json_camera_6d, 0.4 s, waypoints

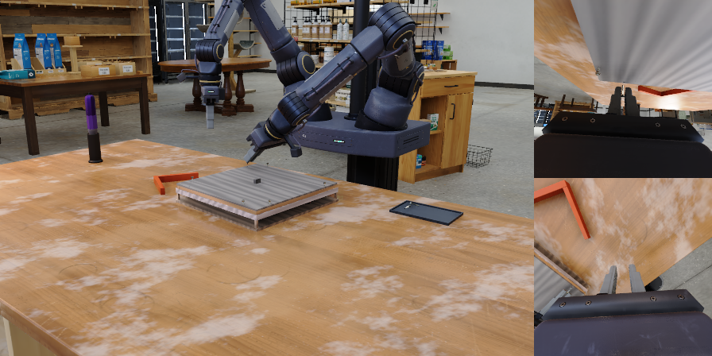R -179 -170 1638, -2 97 25, -18 -25 95, 21. L -48 -59 1497, -54 54 65, -66 21 -72, 6. Base. Camera 431, 0 -96 -27
{"right": {"position": [-0.179, -0.170, 1.638], "rotation": [-0.984, 0.024, -0.176, -0.176, -0.250, 0.952], "gripper": 0.021}, "left": {"position": [-0.048, -0.059, 1.497], "rotation": [0.526, 0.814, -0.247, -0.660, 0.207, -0.722], "gripper": 0.006}, "base": [0.000, 0.000, 0.000]}

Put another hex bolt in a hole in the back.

{"right": {"position": [-0.179, -0.170, 1.638], "rotation": [-0.984, 0.024, -0.176, -0.176, -0.250, 0.952], "gripper": 0.021}, "left": {"position": [-0.049, -0.054, 1.497], "rotation": [0.526, 0.814, -0.247, -0.660, 0.207, -0.722], "gripper": 0.000}, "base": [0.000, 0.000, -0.001]}
